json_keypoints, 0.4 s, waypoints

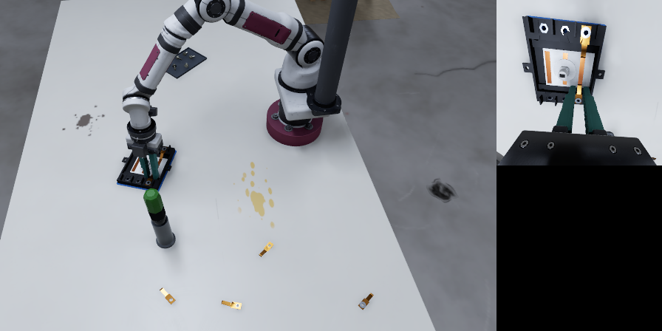R 433 141 784, 4 11 -99, -93 36 0, 14. Camera 275 837 1661, -10 -61 -78, -99 15 1
{"arm": {"points": [427.7, 128.3, 903.5, 448.5, 135.2, 784.3, 416.7, 147.7, 784.4]}}

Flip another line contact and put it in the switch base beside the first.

{"arm": {"points": [417.7, 136.8, 941.8, 438.0, 143.1, 822.5, 406.8, 156.8, 822.8]}}
